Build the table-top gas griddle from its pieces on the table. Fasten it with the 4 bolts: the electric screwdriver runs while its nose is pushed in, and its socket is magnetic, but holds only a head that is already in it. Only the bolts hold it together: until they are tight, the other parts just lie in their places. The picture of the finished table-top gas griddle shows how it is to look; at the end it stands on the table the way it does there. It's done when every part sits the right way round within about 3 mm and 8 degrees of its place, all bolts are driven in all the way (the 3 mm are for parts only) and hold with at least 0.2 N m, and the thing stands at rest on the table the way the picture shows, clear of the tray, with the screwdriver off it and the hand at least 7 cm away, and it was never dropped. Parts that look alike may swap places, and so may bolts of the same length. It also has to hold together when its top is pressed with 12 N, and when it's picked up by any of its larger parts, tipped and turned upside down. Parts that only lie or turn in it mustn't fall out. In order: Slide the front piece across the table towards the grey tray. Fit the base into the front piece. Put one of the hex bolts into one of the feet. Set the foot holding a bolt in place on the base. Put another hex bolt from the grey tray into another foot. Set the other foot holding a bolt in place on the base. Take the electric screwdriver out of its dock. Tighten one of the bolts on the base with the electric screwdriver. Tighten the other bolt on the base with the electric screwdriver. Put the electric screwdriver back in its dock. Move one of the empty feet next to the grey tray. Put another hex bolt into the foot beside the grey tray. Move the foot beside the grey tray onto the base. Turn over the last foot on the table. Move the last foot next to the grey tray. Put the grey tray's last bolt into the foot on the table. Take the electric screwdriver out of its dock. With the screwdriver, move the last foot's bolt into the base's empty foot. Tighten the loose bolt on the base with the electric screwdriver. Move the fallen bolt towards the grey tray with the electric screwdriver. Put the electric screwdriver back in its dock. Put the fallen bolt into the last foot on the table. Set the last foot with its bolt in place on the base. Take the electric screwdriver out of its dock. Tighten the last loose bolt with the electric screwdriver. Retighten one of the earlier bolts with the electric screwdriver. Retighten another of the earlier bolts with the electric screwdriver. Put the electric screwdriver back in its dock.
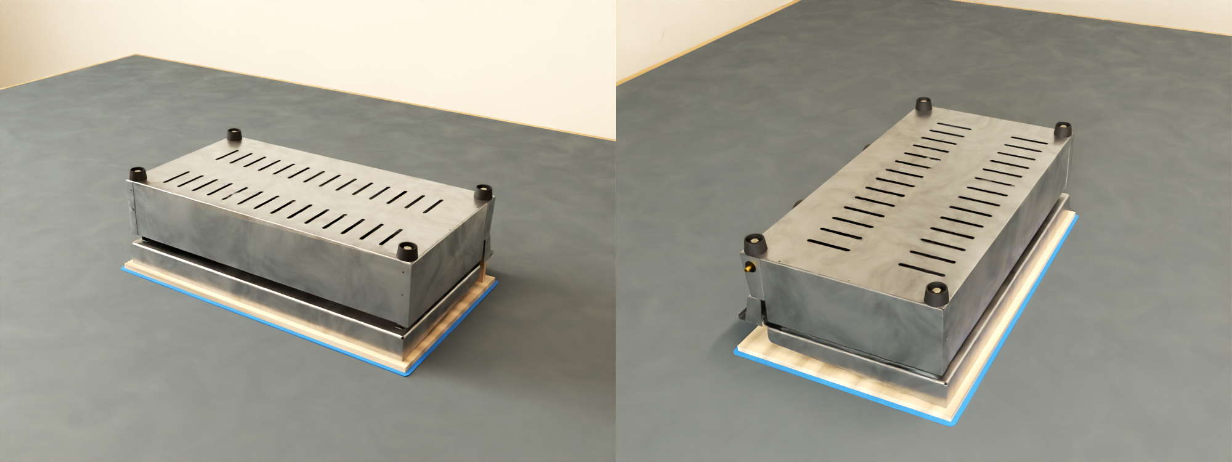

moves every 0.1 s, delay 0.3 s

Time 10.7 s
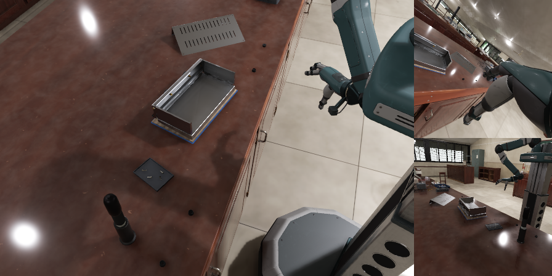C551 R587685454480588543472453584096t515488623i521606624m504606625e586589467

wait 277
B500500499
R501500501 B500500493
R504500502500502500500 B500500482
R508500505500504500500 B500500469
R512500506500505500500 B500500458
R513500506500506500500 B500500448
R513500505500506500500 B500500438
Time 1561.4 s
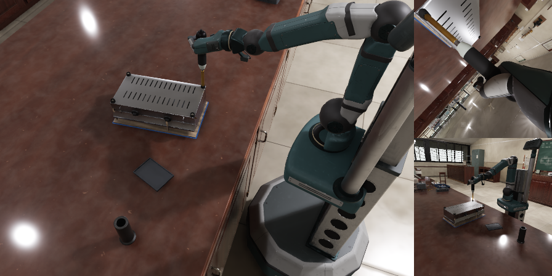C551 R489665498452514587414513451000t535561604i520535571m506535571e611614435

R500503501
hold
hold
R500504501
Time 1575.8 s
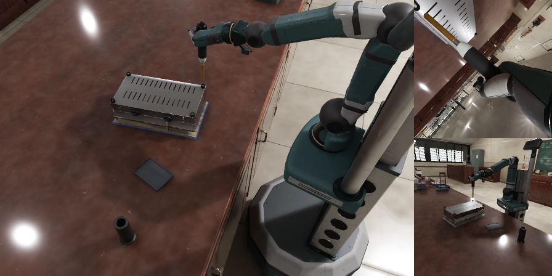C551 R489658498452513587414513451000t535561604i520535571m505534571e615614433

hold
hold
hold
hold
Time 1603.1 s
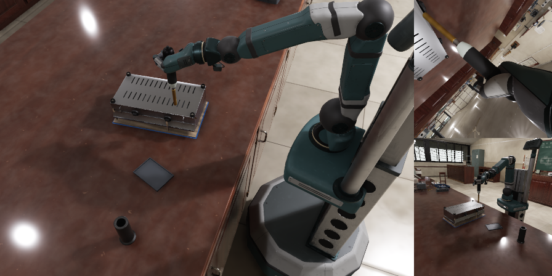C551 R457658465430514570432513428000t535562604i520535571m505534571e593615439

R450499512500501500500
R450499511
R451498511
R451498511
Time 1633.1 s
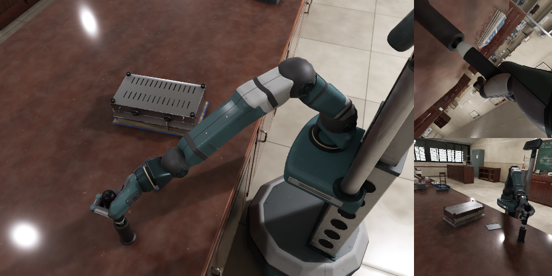C551 R428685354402513517485512402000t535562604i520535571m505534571e555636411

R501504500m500509486
R501504500
R501505500
R501505500499500500500
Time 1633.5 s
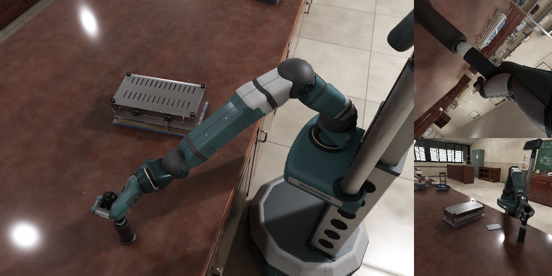C551 R428687354402513517485512402000t535562604i520535571m505534570e554637410

R501505500
R501505500m501510486
R501499500i502511484
R500499500
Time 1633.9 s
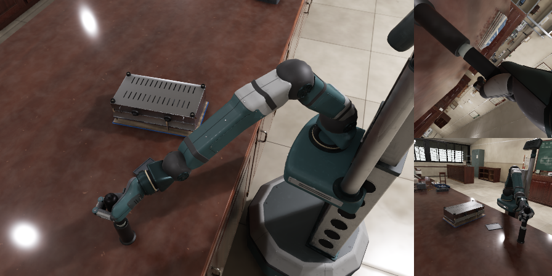C551 R428689354402513516485511402000t535562604i520535571m505534570e553637410

hold
hold
hold
hold
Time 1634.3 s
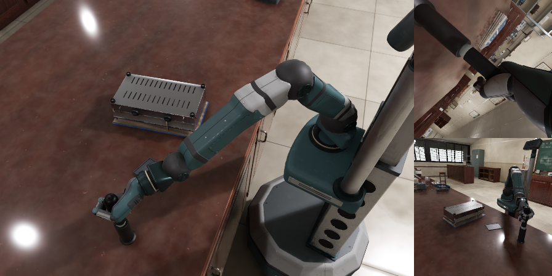C551 R428689354402513517485511402000t535562604i520535571m506534570e553637410

R501500500500500500500i500503496m500504496
Rt499501501i500502499
Rt498488512i501502522m500504508
R500500501t494464522i502523547m499519536
Rt488442518i503554550m499551550
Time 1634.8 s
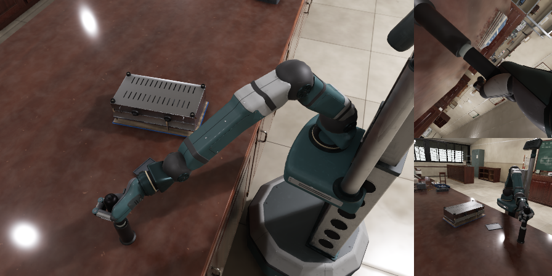C551 R428689353402512516485511402000t535560605i519535574m506535573e553637410

Rt484448508i503564529m499558540
Rt488464498i500540505m499550515
Rt491481496i498518497
Rt495490497i499509497m500513499
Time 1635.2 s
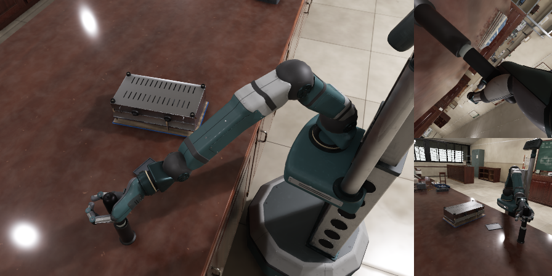C551 R428689354402513517485511402059t524508627i523585628m504579624e553637410

hold
hold
R506499499500499500500
R515499497
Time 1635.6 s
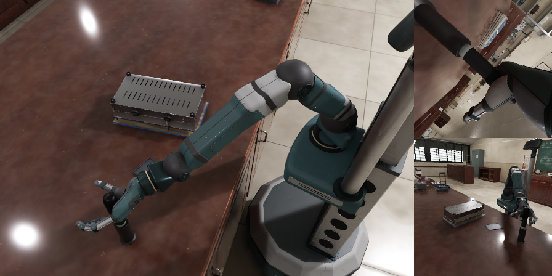C551 R428689354402513516485511402096t516489623i521602625m504606625e553637410

R525499496500498500500
R531499496500497500500
R534500496500497500500
R534500495500497500500
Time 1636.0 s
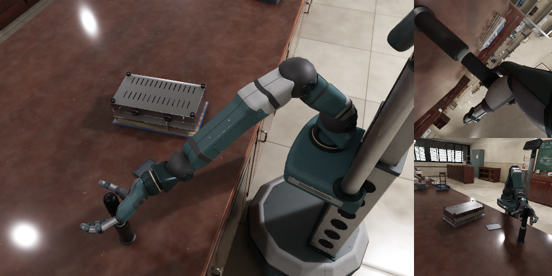C551 R433689353402513515487511402096t516488623i521602625m504606625e557634411

R532500495500497500500
R532500495500497500500
R527499496500497500500
R521499497
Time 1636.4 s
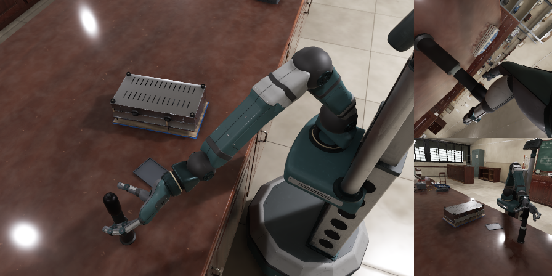C551 R447689350401513510491511401096t516488623i521603625m504606625e565628413

R512499498500499500500
hold
hold
hold
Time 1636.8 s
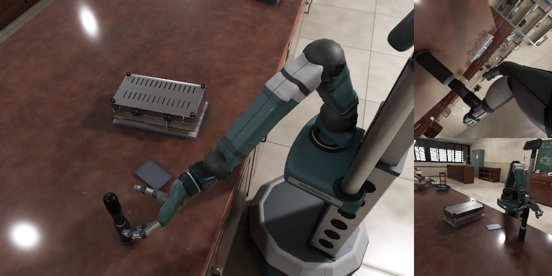C551 R457689349401513507495511401096t516488623i521603625m504606625e570625414

R500500500
hold
hold
hold
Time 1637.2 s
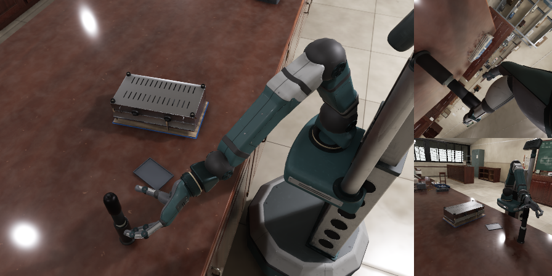C551 R457689349401513507495511401096t516488623i521603625m504606625e570625414

hold
hold
hold
hold
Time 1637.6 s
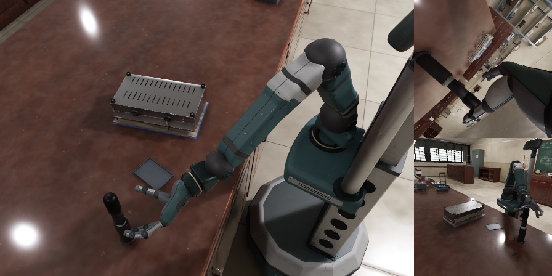C551 R457689349401513507495511401096t516488623i521603625m504606625e570625414

done
